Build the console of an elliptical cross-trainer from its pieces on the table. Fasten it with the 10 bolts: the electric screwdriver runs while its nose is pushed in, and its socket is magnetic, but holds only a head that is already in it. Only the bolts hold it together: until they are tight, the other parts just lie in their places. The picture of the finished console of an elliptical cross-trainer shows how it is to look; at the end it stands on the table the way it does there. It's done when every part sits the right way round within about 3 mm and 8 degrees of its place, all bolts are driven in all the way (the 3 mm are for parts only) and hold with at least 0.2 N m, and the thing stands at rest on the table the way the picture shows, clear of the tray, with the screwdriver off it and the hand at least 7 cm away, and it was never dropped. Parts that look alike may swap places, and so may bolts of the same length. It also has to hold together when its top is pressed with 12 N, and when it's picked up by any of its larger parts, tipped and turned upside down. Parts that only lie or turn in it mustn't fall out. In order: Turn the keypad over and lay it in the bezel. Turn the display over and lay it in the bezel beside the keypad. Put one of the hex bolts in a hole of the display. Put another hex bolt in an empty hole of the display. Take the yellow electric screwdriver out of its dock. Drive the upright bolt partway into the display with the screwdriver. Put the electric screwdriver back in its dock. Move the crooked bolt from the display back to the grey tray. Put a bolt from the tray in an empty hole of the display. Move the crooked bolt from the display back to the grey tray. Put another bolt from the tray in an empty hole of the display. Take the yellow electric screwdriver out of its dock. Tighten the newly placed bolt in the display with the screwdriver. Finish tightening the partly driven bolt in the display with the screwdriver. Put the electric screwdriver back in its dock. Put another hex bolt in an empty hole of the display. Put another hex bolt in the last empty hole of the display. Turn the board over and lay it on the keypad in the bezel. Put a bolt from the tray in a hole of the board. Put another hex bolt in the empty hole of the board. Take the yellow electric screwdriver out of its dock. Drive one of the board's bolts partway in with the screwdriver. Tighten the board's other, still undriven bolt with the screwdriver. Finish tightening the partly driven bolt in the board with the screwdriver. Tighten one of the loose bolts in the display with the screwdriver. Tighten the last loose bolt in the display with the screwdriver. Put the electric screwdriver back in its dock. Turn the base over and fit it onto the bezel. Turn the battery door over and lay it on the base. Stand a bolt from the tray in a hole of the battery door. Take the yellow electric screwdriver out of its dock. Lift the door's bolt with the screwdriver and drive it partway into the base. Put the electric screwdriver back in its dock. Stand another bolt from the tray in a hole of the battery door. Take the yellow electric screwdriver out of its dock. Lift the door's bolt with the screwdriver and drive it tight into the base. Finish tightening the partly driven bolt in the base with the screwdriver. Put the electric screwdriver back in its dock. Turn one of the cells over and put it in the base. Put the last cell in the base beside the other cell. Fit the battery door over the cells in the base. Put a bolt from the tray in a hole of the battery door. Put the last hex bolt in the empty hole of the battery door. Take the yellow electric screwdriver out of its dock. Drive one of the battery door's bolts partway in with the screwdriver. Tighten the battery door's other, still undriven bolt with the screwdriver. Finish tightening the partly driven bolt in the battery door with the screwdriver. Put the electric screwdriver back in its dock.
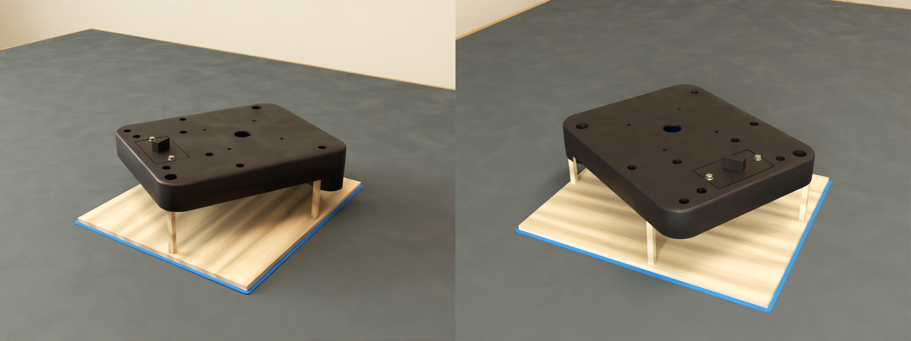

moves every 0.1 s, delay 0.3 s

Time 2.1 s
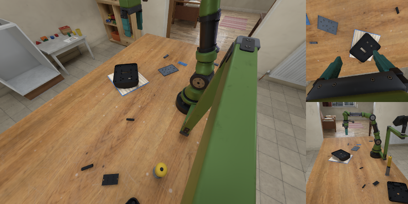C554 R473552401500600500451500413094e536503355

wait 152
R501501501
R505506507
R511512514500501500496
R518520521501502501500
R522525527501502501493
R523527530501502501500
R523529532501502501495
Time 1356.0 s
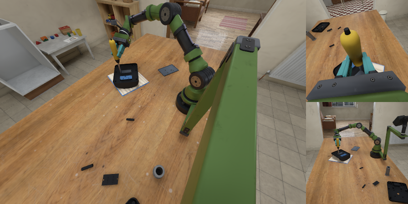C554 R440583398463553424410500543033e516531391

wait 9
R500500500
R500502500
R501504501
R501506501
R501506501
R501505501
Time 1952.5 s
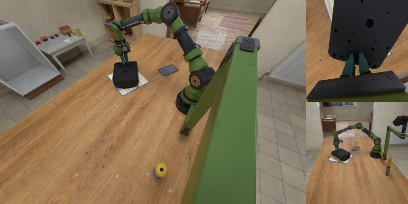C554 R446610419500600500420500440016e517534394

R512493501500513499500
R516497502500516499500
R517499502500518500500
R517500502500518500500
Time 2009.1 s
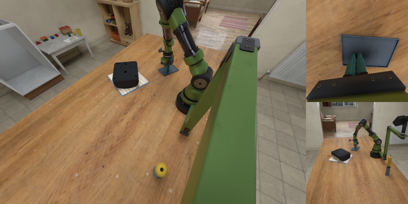C554 R525631421504600497570499571006e511519368

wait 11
R499494500
R496485501501499501500
R488478501503498505500
R477477502505495510500
R470480502506494514500
R469483501507493515500
R470484501507493515500
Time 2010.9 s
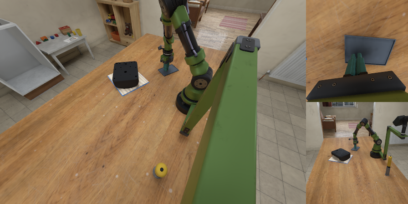C554 R522625421501600499569500572006e514515364

R470485502507493515500
R470486501507493515500
R469486499507493515500
R469487499507493515500
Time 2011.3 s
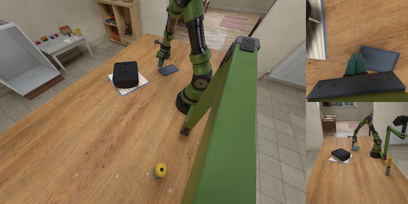C554 R509617422479597508561507579006e525508360

R469488500507493515500
R469489500507493515500
R469491500507493515500
R469491500507493515500
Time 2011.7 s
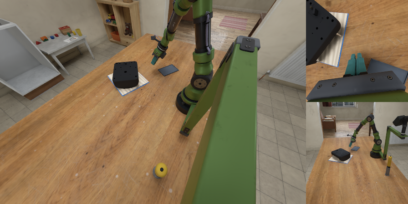C554 R496611422457589515550510586006e532505359

R469490500507493515500
R469491500507493516500
R469493500507493516500
R470494500508493515500
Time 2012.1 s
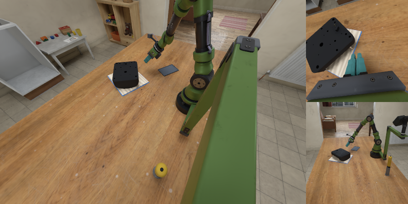C554 R482606422436575518538511592006e532506361

R470494499508493515500
R470495499507493515500
R470496499507493515500
R475499498506494513500
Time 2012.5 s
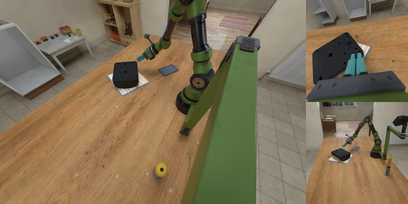C554 R468603422419556517526508596006e527509366

R480504498505496511500
R487508498504497507500
R493508500502498503500
R497506500
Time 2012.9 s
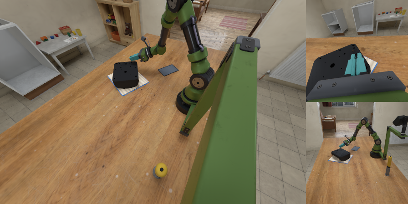C554 R456602421407536513515503599006e520515373

R499505500
hold
R500501500
hold
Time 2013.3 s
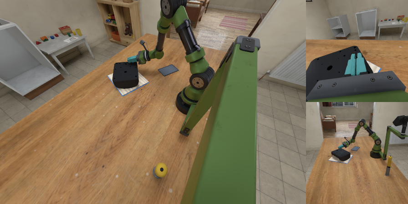C554 R452605421405529511512500599006e516520377

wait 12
R500500500500500501500
hold
hold
R500501500
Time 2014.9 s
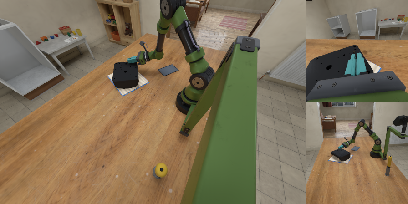C554 R452605421405529511512500599006e516521378

hold
R500501500
R500502500
R500502500
hold
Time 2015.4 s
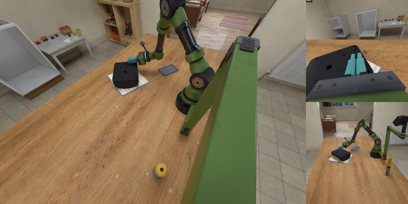C554 R452606421405528511512500599006e515521378

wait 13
R500501501
R500502501
hold
R499501500
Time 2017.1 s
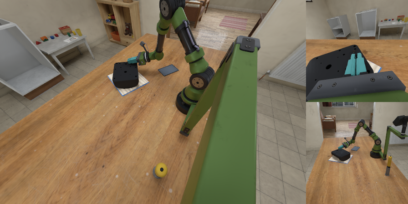C554 R452606421405528511512500599006e515521378

R499501500
R500501499
hold
R499501500
